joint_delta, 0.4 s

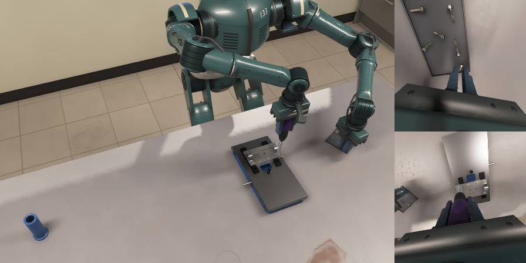R joints 111 11 -112 84 -67 76 -114, 475 -12 204, 0 0 -100, 0 -100 0, 35. L joints 65 46 -79 84 -107 81 132, 504 269 19, 0 -1 -100, 100 7 0, 11. Torso joints 358. Base. Camera 1119 -560 1091, -62 23 -75, 35 94 0

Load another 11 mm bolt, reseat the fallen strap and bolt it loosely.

R498500499501498497501465 L500500500499500500500497 B500500500
